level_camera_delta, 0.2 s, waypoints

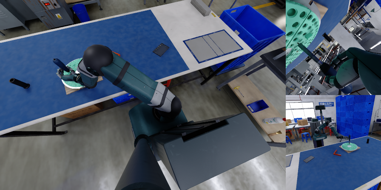R -541 552 411, -52 -2 85, -85 0 -52, 24, tips 16 28 124, 20 67 125, 4 68 125. Base. Camera 707, 0 93 36, 100 0 0

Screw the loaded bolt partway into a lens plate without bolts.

R500504500500500500485t501523492i500484495m500492497 B500500500
